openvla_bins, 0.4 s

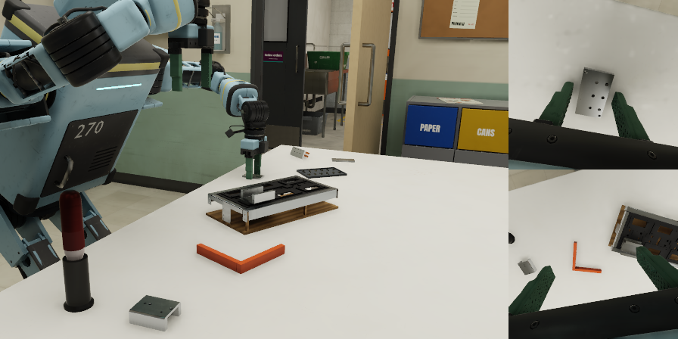R -132 -184 1004, -2 97 25, 40 -22 89, 110. L -3 14 1565, -2 97 25, 42 -22 88, 53. Base. Camera 422, 2 -97 -25

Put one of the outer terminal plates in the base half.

128 128 128 128 128 128 255 128 128 128 128 128 128 60 128 128 128
